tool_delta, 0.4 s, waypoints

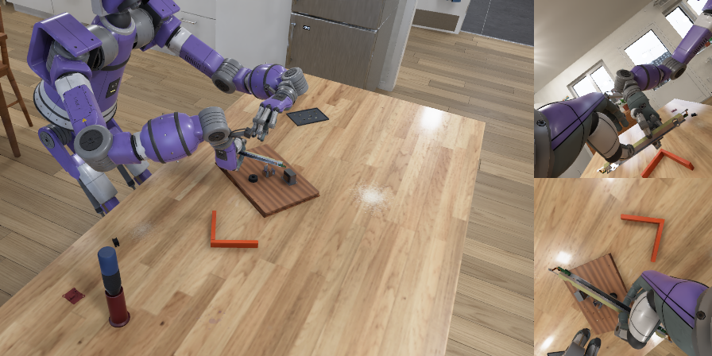R -9 774 1107, 40 34 85, -14 94 -31, 2, tips 17 34 106, 18 57 108, 6 45 63, -11 43 56. L 35 719 1117, -27 77 -58, 32 64 70, 32, tips 15 -23 124, 24 -70 125, 6 -71 126, -10 -40 66. Base. Camera 1717, 5 62 79, 100 -8 0

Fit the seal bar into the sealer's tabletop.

R500500500500500500498t501506497i502490494m500500500r500500500 L501488534456498494500t500500500i500500499m501500500r500501499 B500500500
